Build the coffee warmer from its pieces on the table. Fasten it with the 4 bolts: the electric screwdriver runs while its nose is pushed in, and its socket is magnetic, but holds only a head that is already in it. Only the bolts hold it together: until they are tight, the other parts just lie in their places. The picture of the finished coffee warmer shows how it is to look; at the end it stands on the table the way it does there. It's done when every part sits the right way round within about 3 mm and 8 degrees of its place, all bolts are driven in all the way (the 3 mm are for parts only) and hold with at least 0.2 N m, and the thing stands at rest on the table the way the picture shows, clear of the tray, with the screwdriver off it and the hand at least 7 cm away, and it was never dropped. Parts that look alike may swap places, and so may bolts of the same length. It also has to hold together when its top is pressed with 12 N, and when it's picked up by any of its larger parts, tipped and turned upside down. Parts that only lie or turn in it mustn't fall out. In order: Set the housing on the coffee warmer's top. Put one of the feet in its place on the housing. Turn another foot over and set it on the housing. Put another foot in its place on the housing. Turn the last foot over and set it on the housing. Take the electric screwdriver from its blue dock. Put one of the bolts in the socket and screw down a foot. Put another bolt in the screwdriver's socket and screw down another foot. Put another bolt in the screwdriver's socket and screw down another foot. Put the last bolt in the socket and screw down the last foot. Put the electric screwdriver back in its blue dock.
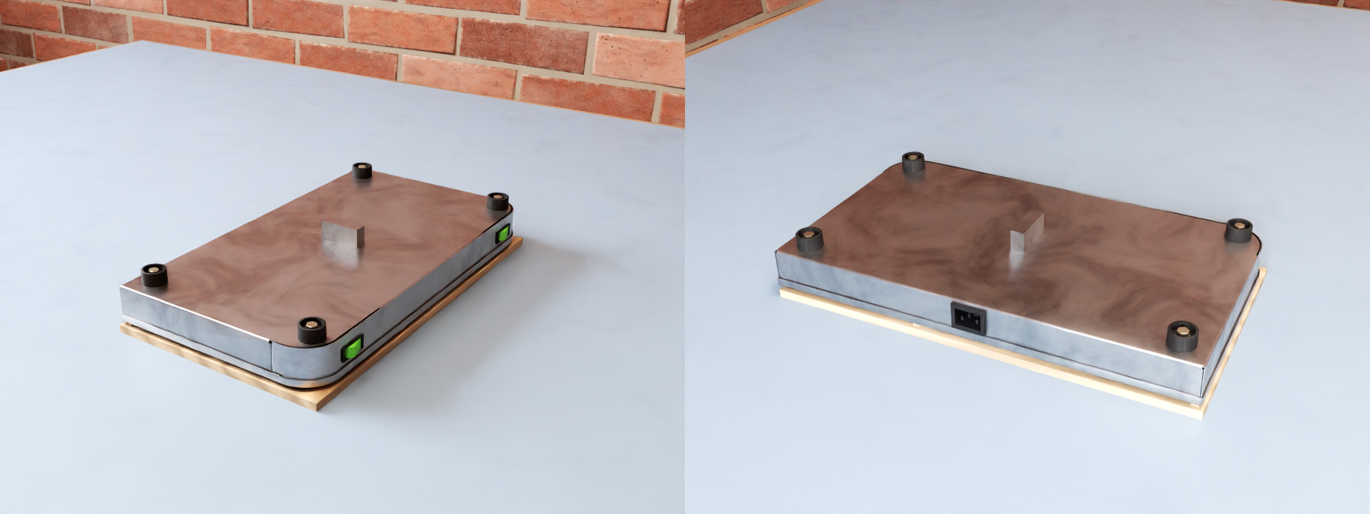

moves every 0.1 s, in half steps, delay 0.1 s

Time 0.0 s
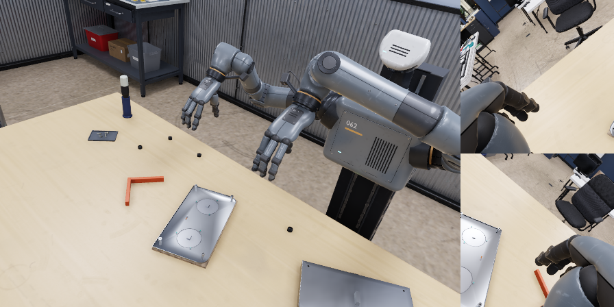C535 R492641500499600500434500425096t517487622i529606624m506607625r482607621e548649575 L538615413500600501566500575096t517513622i529394623m506393625r482393621e633584392

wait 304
Lr500501500
Lr502518501
Lr504547491
Lr505562462
Lr503544447
hold
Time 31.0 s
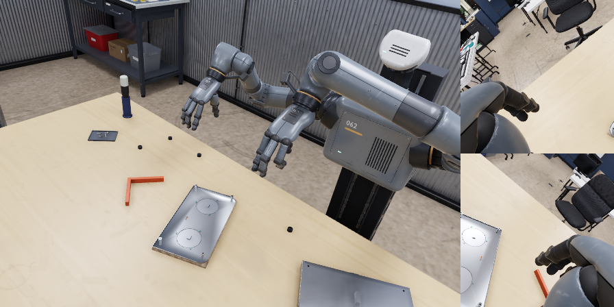C535 R492641500499600500434500425096t517487622i529606624m506607625r482607621e548649575 L538615413500600501566500575096t517513622i529394623m506393625r487453597e633584392

Lr500502482
Lr500500495
Lr500500498
R500498500 L500498500
R500492500 L500492500
R500480500e500480500 L500480500e500480500
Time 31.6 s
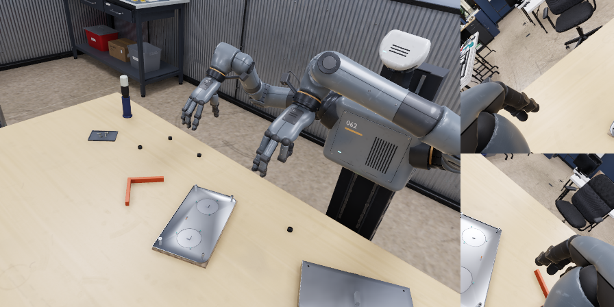C535 R492641500499600500434500425096t517487622i529606624m506607625r482607621e548649575 L538615413500600501566500575096t517513622i529394623m506393625r487460567e633584392

R500466500e502464501 L502466501e501462498
R503454500e503452502 L502454501e501450498
R503446500e502446501 L503446500e501446498
R500438500e502438501 L501438498e500438497
R500434500e503434500 L500434500e498432496
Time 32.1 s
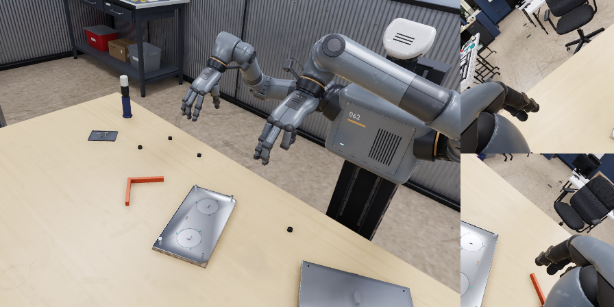C535 R492631500499600500434500425096t517487622i529606624m506607625r482607621e548639575 L538605413500600501566500575096t517513622i529394623m506393625r487460567e633574393

R500432500e504432498 L500432500e497426493
R500432500e506432495 L500432500e495426489
R500436500e509436494 L500436500e493428485
R500444500e510444492 L500444500e493432483
R500454500e511454491 L500454500e493440478
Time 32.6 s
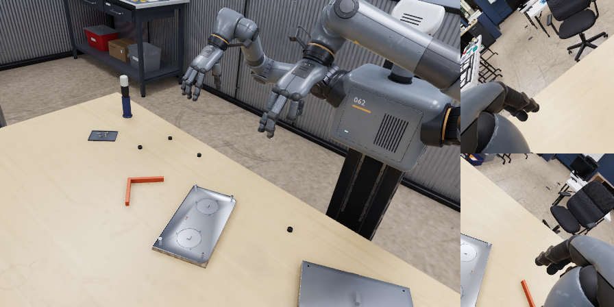C535 R492613500499600500434499425096t517487622i529606624m506607625r482607621e546621576 L538587413500600501566500575096t517513622i529394623m506393625r487460567e634558395

R500466500e511466491 L500466500e492452477
R500480500e511478491 L500480500e492466477
Re510492492 Le492480480
hold
hold
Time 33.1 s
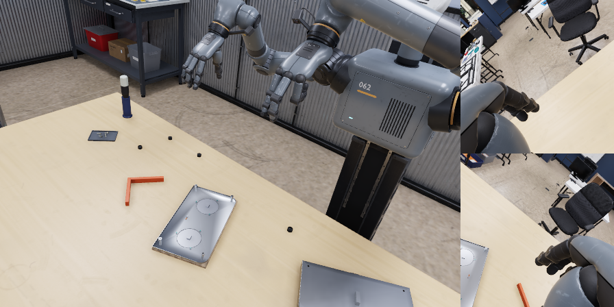C535 R492605500499600500434500425096t517487622i529606624m506607625r482607621e547614575 L538579413500600500566500575096t517513622i529394623m506393625r487460567e633549393

hold
hold
L500498500
hold
R501498498 L499502504504500501500
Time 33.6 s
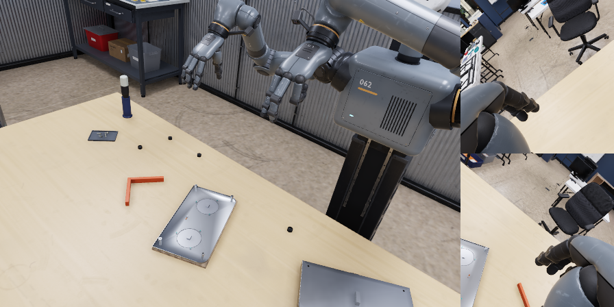C535 R492605500499600500434500425096t517487622i529606624m506607625r482607621e548614575 L538580413500600501566499575096t517513622i529394623m506393625r487460567e633549392

L500508514510502502500
L499512526519502504500
L498514535528504502500e500514486
L498516545537504504500
L501516554544502507500
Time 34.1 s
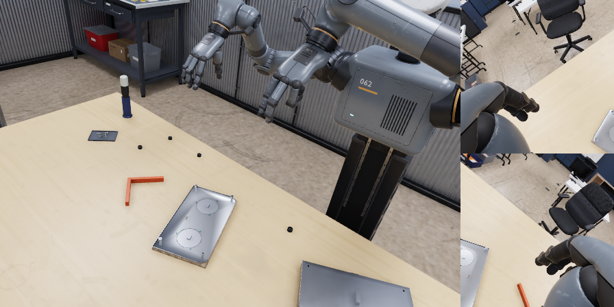C535 R492605500499600500434500425096t517487622i529606623m506607625r482607621e548613575 L537582420498599517568489573096t517513622i529394623m506393625r487460567e633552391

L504512561554500506500e506538477
L503500568561500506500
L507486571570498505500e510546475
L509472570578494504500
L511454564588492500500e515558472
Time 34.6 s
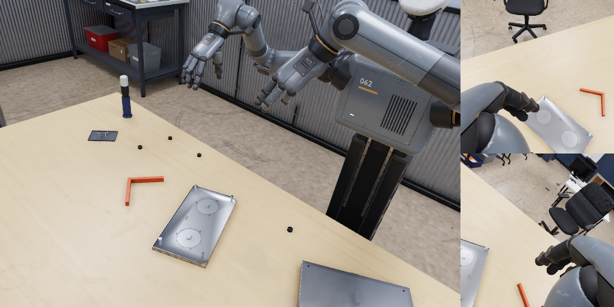C535 R492605500499600500434500425096t517487622i529606623m506607625r482607621e548613575 L538581440493575566568455558096t517513622i529394623m506393625r487460567e634562384

L514438554594490498500
L515422535599486494500e523570474
L517414514604486488500e526574477
L515408489610486482500e529578479
Re500502497 L512410462614486477500e531584483
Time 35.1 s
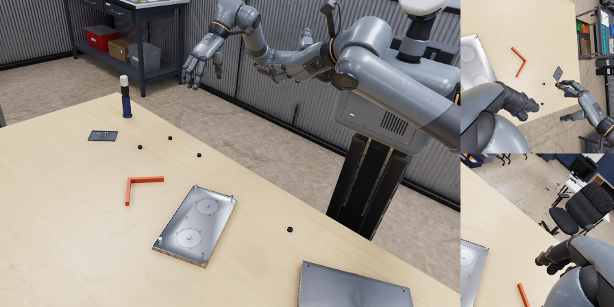C535 R492605500499600500434500425096t517487622i529606623m506607625r482607621e548613575 L542559451484497599560420507096t517513622i529394623m506393625r487460567e639579378

L508424437613488472500e532590489
Re498504499 L503444416612490469500e533592494
L492472399613490464500e538594502
L485504392612492459500e540592509
L480542389609494452500e541596514
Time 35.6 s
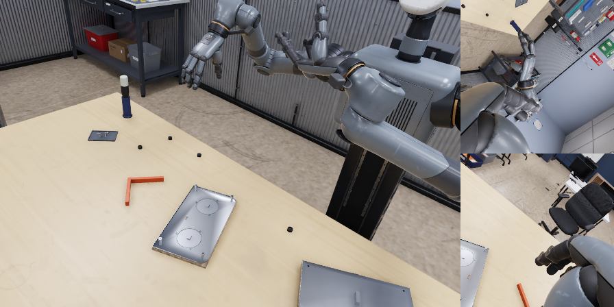C535 R492605500499600500434500425096t517487622i529606623m506607625r482607621e548613575 L541541432464426557542433439096t517513622i529394623m506393625r487460567e648601375

L475578392606496447500e544594521
L473612403603498443500e548590526
L475642421600502438500
L484670447597506431500e552582537
L495688472597510429500
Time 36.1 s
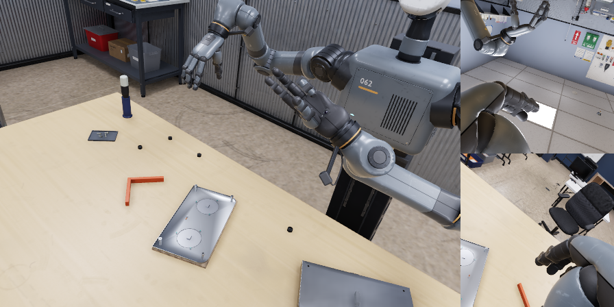C535 R492605500499600500434500425096t517487622i529606623m506607625r482607621e548614575 L533565402425437482525497403096t517513622i529394623m506393625r487460567e661624381

L512702496593512423500
L535708510589512418500e573558549
L558696511579510419500e579546548
L576672507566508424500e575532543
L587648488553500427500e568520535
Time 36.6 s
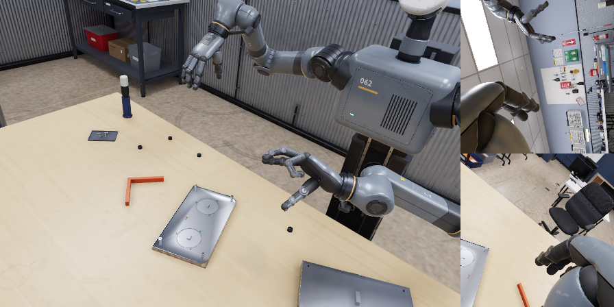C535 R492605500499600500434500425096t517487622i529606623m506607625r482607621e548613575 L541626400409533475540554426096t517513622i529394623m506393625r487460567e679641393

L594626471541494431500e561510528
L598608458533488435500e556502522
L599592452528484439500e549496517
L602580449523482443500e543494515
L602568452518482447500e538492515
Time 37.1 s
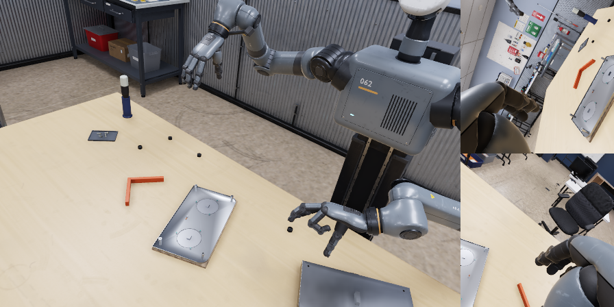C535 R492605500499600500434500425096t517487622i529606623m506607625r482607621e548614575 L565657394442580489572545448096t517513622i529394623m506393625r487460567e696644401

L598556454516480450500e535490512
L592544459514480456500e530488509
L583534465510482461500e527490507
L572526470509484467500
L560518476507486473500e517492504
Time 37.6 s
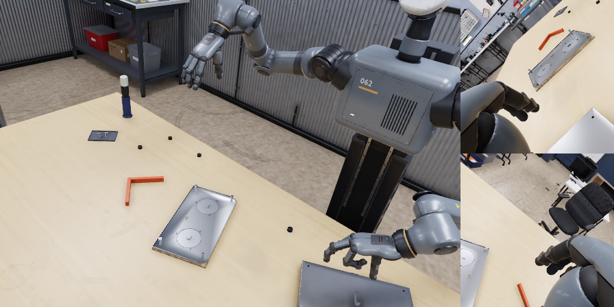C535 R492605500499600500434500425096t517487622i529606623m506607625r482607621e548614575 L595673383485599497594514468096t517513622i529394623m506393625r487460567e706641405

L549514483503488478500
L534508487501492484500
L521504491501494491500e504498501
L508502496501498496500
hold
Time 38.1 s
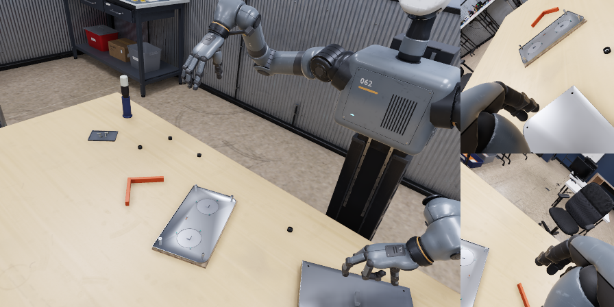C535 R492605500499600500434500425096t517487622i529606623m506607625r482607621e548614575 L606676380500600500597500476096t517513622i529394623m506393625r487460567e710640406

L500500500
hold
hold
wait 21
L500502500t500497501i500502501m500503500
L500514500t500492502i499508501m500508500
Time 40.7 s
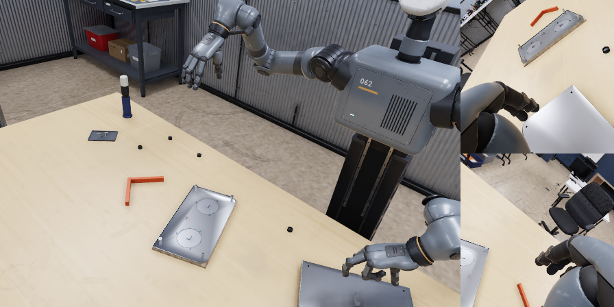C535 R492605500499600500434500425096t517487622i529606623m506607625r482607621e548614575 L605676380500600500597500476096t517513622i529394623m506393625r487460567e709640406

L499528502t500488501i499511501m500512500
L500548503t500490501i499511500m500512500
L500562503t500489500i499511500m500512500
L501564506t500489500i499512500m500512500
L502558504t500489500i499512500m500512500
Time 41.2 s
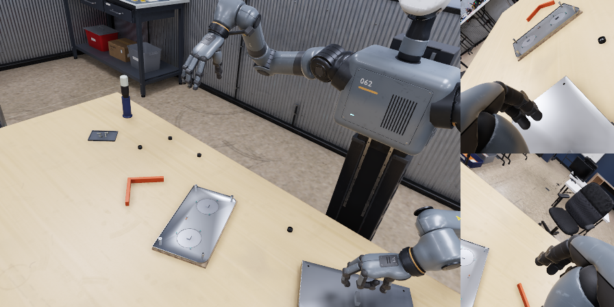C535 R492605500499600500434500425096t517487622i529606623m506607625r482607621e548614575 L605685381500600500597500476074t517499624i528409625m506408625r487460567e709642408

L500542503t500489500i499512500m500512500
L499526502t500490500i499512500m500512500
L500512500t500490500i500505500m500507500
Lt500491500i499505500m500505500
L500500500t500499499
